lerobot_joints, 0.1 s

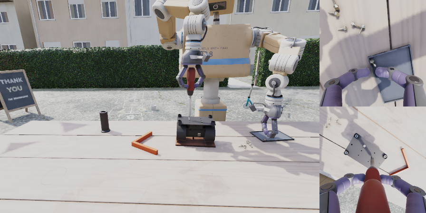R joints 119 8 -127 74 -68 35 -146, 471 -194 239, -1 -4 -100, 49 -87 3, 23, tips 0 -20 130, 0 19 130. L joints 76 4 -94 48 -76 -8 128, 458 147 26, 0 0 -100, -99 11 0, 9, tips 0 13 130, 0 -12 130. Torso joints 508. Base. Camera 1153 -273 366, -96 -6 -28, -6 100 -2
{"right_j1.pos": 119.1, "right_j2.pos": 7.8, "right_j3.pos": -127.1, "right_j4.pos": 73.8, "right_j5.pos": -68.2, "right_j6.pos": 34.8, "right_j7.pos": -146.4, "right_grip.pos": 18, "right_thumb_x.pos": 0.0, "right_thumb_y.pos": -20.4, "right_thumb_z.pos": 129.9, "right_index_x.pos": 0.0, "right_index_y.pos": 18.8, "right_index_z.pos": 130.1, "left_j1.pos": 76.3, "left_j2.pos": 3.9, "left_j3.pos": -94.3, "left_j4.pos": 48.3, "left_j5.pos": -75.9, "left_j6.pos": -7.5, "left_j7.pos": 127.8, "left_grip.pos": 7, "left_thumb_x.pos": 0.0, "left_thumb_y.pos": 13.1, "left_thumb_z.pos": 130.0, "left_index_x.pos": 0.0, "left_index_y.pos": -12.5, "left_index_z.pos": 130.3, "t1.pos": 508.0, "forward.pos": 0.0, "left.pos": 0.0, "turn_left.pos": 0.0}

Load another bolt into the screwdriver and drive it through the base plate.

{"right_j1.pos": 119.1, "right_j2.pos": 8.0, "right_j3.pos": -126.8, "right_j4.pos": 74.4, "right_j5.pos": -68.2, "right_j6.pos": 34.4, "right_j7.pos": -145.9, "right_grip.pos": 6, "right_thumb_x.pos": 0.0, "right_thumb_y.pos": -7.1, "right_thumb_z.pos": 122.5, "right_index_x.pos": 0.0, "right_index_y.pos": -3.0, "right_index_z.pos": 117.9, "left_j1.pos": 76.3, "left_j2.pos": 3.9, "left_j3.pos": -94.3, "left_j4.pos": 48.3, "left_j5.pos": -75.9, "left_j6.pos": -7.5, "left_j7.pos": 127.8, "left_grip.pos": 7, "left_thumb_x.pos": 0.0, "left_thumb_y.pos": 13.3, "left_thumb_z.pos": 130.1, "left_index_x.pos": 0.0, "left_index_y.pos": -12.7, "left_index_z.pos": 130.5, "t1.pos": 508.1, "forward.pos": 0.0, "left.pos": 0.0, "turn_left.pos": 0.0}
